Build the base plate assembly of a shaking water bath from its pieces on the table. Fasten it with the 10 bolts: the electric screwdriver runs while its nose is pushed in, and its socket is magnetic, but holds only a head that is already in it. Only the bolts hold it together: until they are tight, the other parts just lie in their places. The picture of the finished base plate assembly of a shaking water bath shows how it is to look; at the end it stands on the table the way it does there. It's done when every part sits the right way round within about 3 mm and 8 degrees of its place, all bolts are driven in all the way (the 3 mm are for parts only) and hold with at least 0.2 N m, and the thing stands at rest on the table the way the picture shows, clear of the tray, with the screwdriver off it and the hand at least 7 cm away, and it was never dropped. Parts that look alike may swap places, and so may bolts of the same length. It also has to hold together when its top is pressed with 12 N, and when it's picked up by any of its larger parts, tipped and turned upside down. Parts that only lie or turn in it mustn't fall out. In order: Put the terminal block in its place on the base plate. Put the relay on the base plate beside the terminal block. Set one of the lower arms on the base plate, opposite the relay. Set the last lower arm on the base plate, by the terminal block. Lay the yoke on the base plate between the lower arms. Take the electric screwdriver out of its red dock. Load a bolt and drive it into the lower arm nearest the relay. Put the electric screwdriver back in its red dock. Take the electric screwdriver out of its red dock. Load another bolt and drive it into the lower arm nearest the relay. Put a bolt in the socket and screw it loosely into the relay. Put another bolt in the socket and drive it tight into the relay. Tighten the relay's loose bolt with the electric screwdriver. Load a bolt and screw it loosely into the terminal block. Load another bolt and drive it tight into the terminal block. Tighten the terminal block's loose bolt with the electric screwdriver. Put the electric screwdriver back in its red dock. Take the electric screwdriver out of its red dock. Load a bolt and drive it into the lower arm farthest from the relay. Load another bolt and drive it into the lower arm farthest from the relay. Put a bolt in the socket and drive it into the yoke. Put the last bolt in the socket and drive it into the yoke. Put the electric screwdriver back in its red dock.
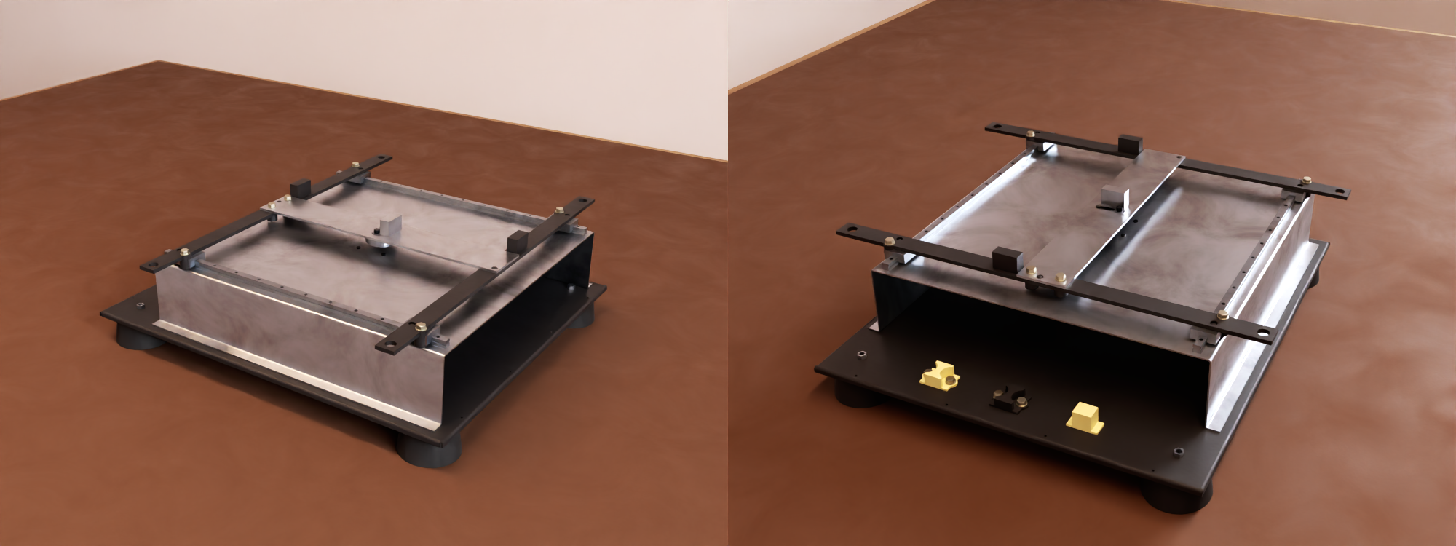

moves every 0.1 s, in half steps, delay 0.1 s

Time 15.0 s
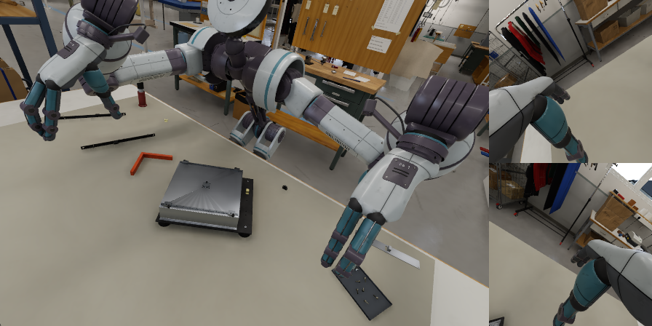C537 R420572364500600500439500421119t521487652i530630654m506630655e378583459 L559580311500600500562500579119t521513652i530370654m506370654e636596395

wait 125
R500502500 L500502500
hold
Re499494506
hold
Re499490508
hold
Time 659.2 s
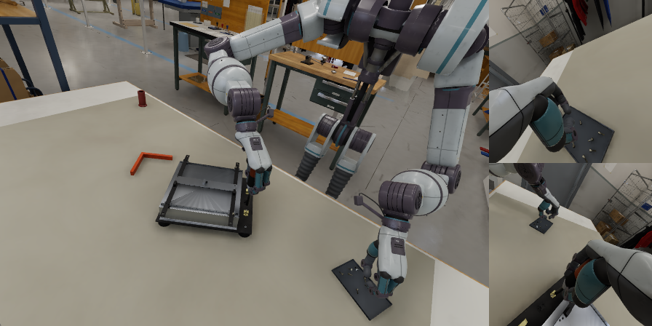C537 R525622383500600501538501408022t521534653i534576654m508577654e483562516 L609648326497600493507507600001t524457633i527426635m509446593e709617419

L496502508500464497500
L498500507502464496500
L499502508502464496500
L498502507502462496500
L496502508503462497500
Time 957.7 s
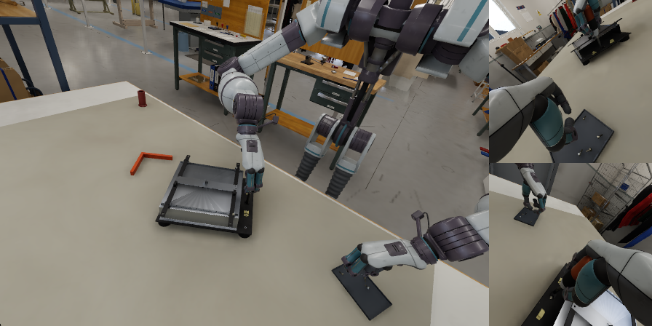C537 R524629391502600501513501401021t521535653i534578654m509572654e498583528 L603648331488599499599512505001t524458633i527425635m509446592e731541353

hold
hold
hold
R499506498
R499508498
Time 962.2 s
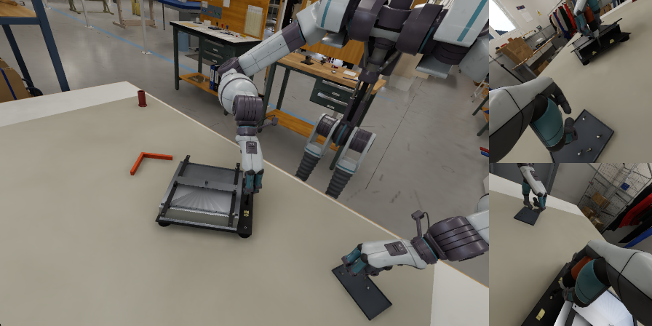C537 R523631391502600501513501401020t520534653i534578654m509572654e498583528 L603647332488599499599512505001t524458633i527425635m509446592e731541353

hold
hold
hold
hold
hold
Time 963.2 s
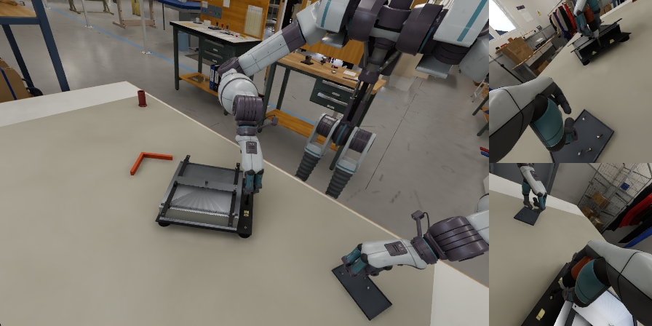C537 R523631391502600501513501401020t520534653i534578654m509572654e498583528 L603647332488599499599512505001t524458633i527425635m509446592e731541353

hold
hold
hold
hold
hold
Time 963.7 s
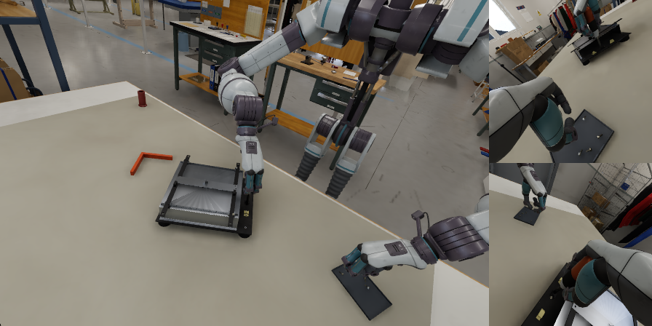C537 R523631391502600501513501401020t520534653i534578654m509572654e498583528 L603647332488599499599512505001t524458633i527425635m509446592e731541353

hold
hold
hold
hold
hold
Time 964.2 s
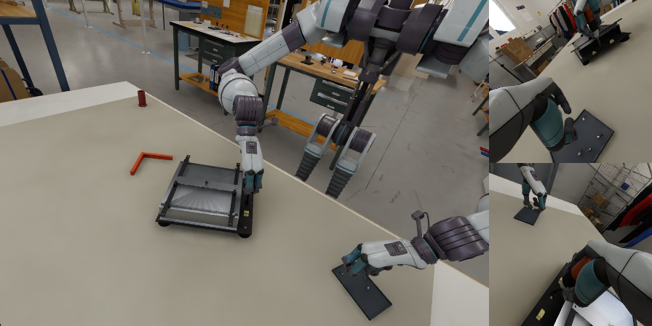C537 R523631391502600501513501401020t520534653i534578654m509572654e498583528 L603647332488599499599512505001t524458633i527425635m509446592e731541353

hold
hold
hold
hold
hold
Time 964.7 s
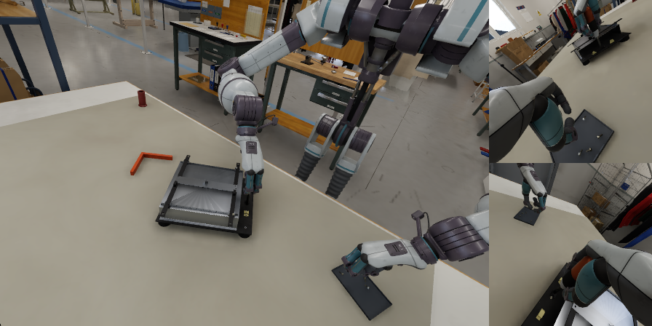C537 R523631391502600501513501401020t520534653i534578654m509572654e498583528 L603647332488599499599512505001t524458633i527425635m509446592e731541353

hold
hold
hold
hold
hold
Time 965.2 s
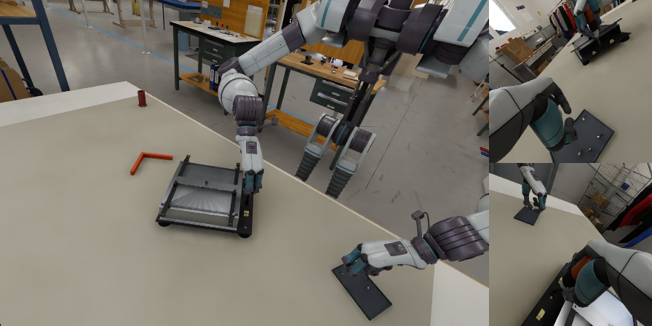C537 R523631391502600501513501401020t520534653i534578654m509572654e498583528 L603647332488599499599512505001t524458633i527425635m509446592e731541353

hold
Re510512502
R500508500e530534502
Re547552501
R500508500e556558499
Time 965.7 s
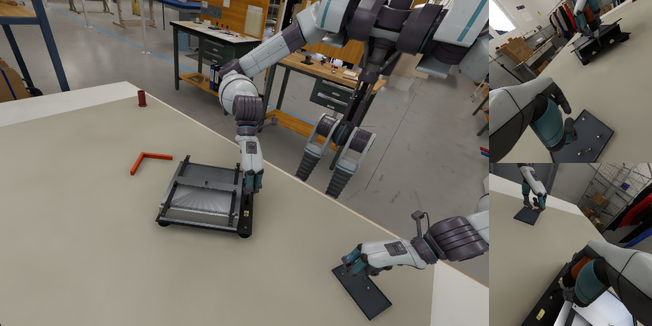C537 R523631391503600501513501401020t520534653i534578654m509572654e500586528 L603648332488599499599512505001t524458633i527425635m509446592e731541353

Re560558498
Re563556495
Re565556491
Re568554489
Re573552485
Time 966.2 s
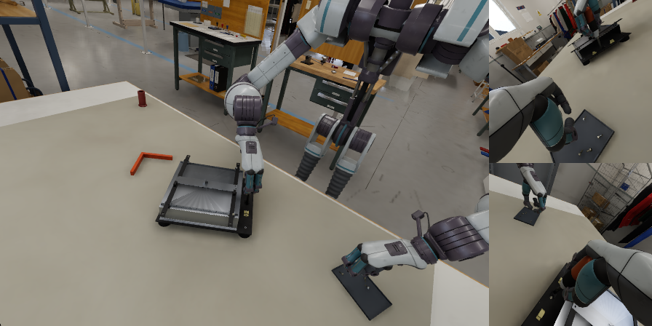C537 R523631391503600501513501401020t520534653i534578654m509572654e516601526 L603647331488599499599512505001t524458633i527425635m509446592e731541353

Re575550481
Re576548477
Re575544475
Rt506523493e551528484
hold
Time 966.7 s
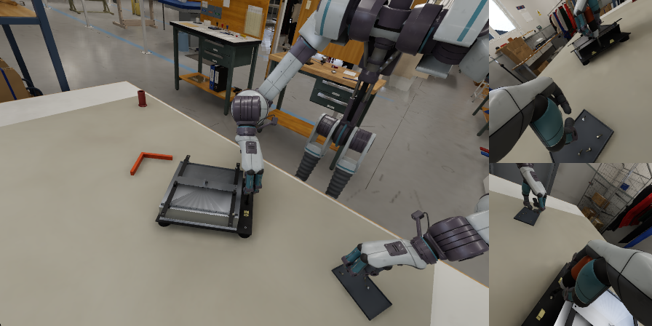C537 R523631391503600501513501401020t521534653i534578654m509572654e535614520 L603647331488599499599512505001t524458633i527425635m509446592e731541353

hold
hold
hold
hold
hold
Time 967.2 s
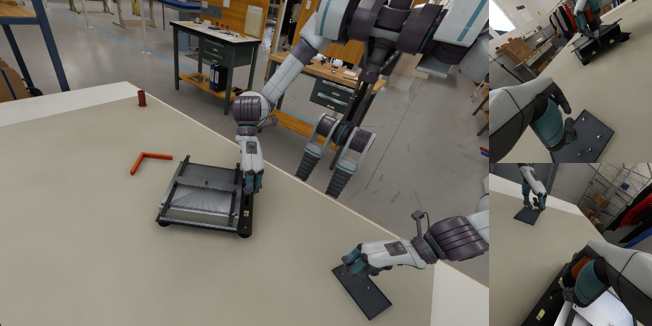C537 R523631391502600501513501401020t521534653i534578654m509572654e537615519 L603647332488599499599512505001t524458633i527425635m509446592e731541353

hold
hold
hold
R498504501
R498498501
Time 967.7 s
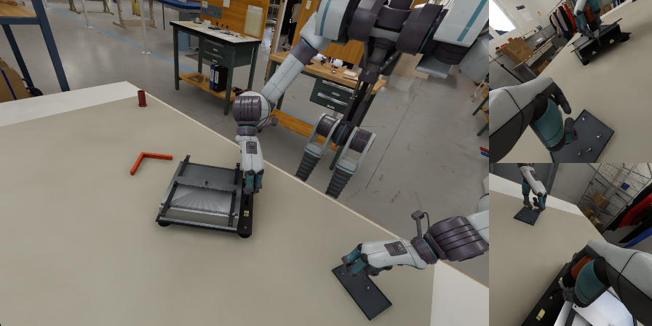C537 R523631391502600501513501401020t521534653i534578654m509572654e537615519 L603647332488599499599512505001t524458633i527425635m509446592e731541353

R498492501
R498486501
R497468500
R499446498
R501428502
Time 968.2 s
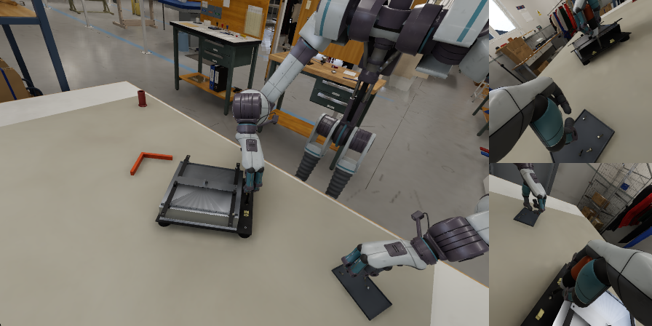C537 R523627391502600501513501401020t521534653i534578654m509572654e536614518 L603647331488599499599512505001t524458633i527425635m509446592e731541353

R500418503
R490410513500504500500e476484476
R477416529502508499500
R460442553502514499500
R444470571502520499500
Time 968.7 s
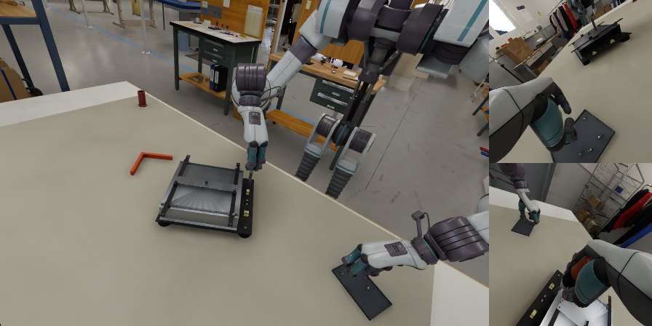C537 R521605394502600501510500400020t521534653i534578654m509572654e529610514 L603647331488599499599512505001t524458633i527425635m509446592e731541353

R435490578502522499500t505523493e496498565
R432496575500522500500
R433500577500522500500
R433500580503522500500
R432498578503520500500e503492564
